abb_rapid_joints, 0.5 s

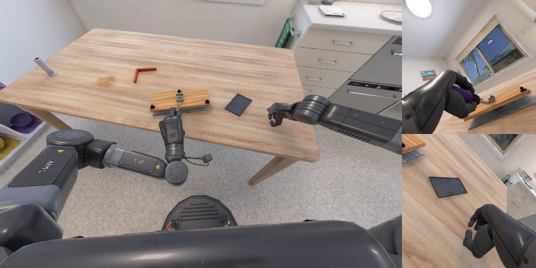R joints 76 75 -90 116 44 -55 63, 471 -353 57, 0 1 -100, 99 -12 0, 1, tips 17 36 106, 18 59 108, 7 44 74, -10 40 66, -21 39 60. L joints 66 26 -110 124 -45 -112 102, 450 61 141, 87 3 -49, -48 -11 -87, 21, tips 15 -25 124, 24 -58 125, 6 -64 125, -11 -42 57, -22 -42 51. Torso joints 243. Base. Head -3 53. Camera 107 -6 557, 53 -3 -85, -6 -100 0
T_ROB_R: MoveAbsJ [76.5,75.1,-89.6,115.6,44.3,-55.1,63.5], vmax, fine, tool0;
T_ROB_R: g_MoveTo 0.6;
T_ROB_R: Set_thumb [17.1,35.6,106.0];
T_ROB_R: Set_index [18.2,58.7,107.8];
T_ROB_R: Set_middle [6.5,43.7,74.3];
T_ROB_R: Set_ring [-9.9,40.2,66.1];
T_ROB_R: Set_little [-21.2,38.7,59.6];
T_ROB_L: MoveAbsJ [65.9,26.0,-109.6,124.1,-44.6,-112.0,101.8], vmax, fine, tool0;
T_ROB_L: g_MoveTo 20.9;
T_ROB_L: Set_thumb [14.6,-25.5,123.9];
T_ROB_L: Set_index [24.0,-58.5,124.8];
T_ROB_L: Set_middle [5.9,-64.2,125.1];
T_ROB_L: Set_ring [-10.8,-42.5,57.0];
T_ROB_L: Set_little [-22.0,-41.8,50.9];
Set_torso [243.3];
Set_base [0.0,0.0,0.0];
Set_head [-3.4,52.8];

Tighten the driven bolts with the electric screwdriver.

T_ROB_R: g_MoveTo 0.8;
T_ROB_R: Set_thumb [17.2,35.4,106.1];
T_ROB_R: Set_index [18.2,58.6,107.8];
T_ROB_R: Set_middle [6.5,43.7,74.4];
T_ROB_R: Set_ring [-9.9,40.2,65.8];
T_ROB_R: Set_little [-21.0,38.6,59.6];
T_ROB_L: MoveAbsJ [65.9,26.0,-109.5,124.2,-44.7,-112.0,101.7], vmax, fine, tool0;
T_ROB_L: g_MoveTo 6.3;
T_ROB_L: Set_thumb [15.3,-48.5,116.8];
T_ROB_L: Set_index [22.2,-49.8,121.7];
T_ROB_L: Set_middle [5.7,-54.0,120.5];
T_ROB_L: Set_ring [-10.6,-42.4,56.3];
T_ROB_L: Set_little [-21.3,-41.1,51.3];
Set_base [0.1,0.0,0.0];
